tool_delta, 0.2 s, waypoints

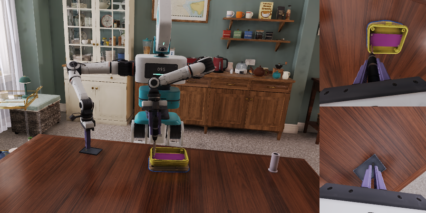R -398 685 1400, 0 100 0, -49 0 87, 9. L 0 519 1252, 7 94 -33, 98 0 21, 30. Base. Camera 718, 1 29 96, 100 -4 0

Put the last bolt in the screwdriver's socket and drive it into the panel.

R500500509500500497501 L501501506500500500470
